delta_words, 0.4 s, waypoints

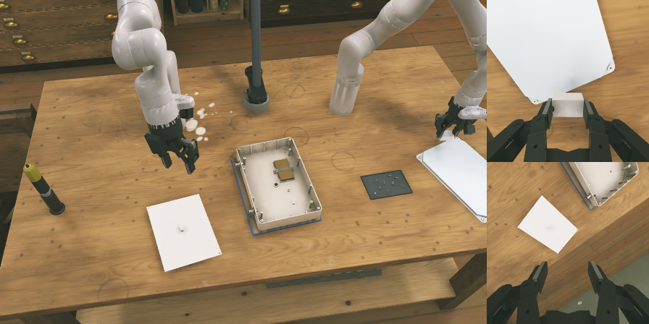R -164 793 612, 14 98 -17, 88 -20 -42, 62. L 712 1048 947, 0 100 0, -100 0 -3, 44. Camera 1131, 0 79 61, 100 0 0

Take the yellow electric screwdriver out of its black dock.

R left 122 up 13 away 34 tipnear 2 cw 24 tipright 12 L left 101 up 6 near 110 ccw 25 close 10
